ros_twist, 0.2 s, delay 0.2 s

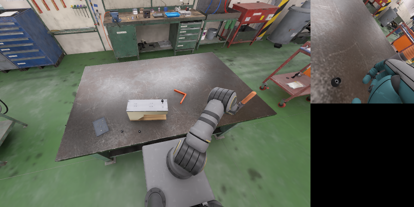R 339 -488 813, 1 0 -100, 51 -86 0, 19, tips 14 17 90, 14 61 91, 5 36 62. Base. Camera 11 143 1550, 58 -12 -80, -20 -98 0

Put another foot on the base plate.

twist: {linear: {x: 0.039, y: 0.007, z: -0.082}, angular: {x: 0.00, y: 0.00, z: 0.00}}
gripper: {position: 0.019}
thumb: {thumb_x: 0.000, thumb_y: 0.000, thumb_z: 0.000}
index: {index_x: 0.000, index_y: 0.000, index_z: 0.000}
middle: {middle_x: 0.000, middle_y: 0.000, middle_z: 0.000}
cmd_vel: {linear: {x: 0.000, y: 0.000}, angular: {z: 0.00}}
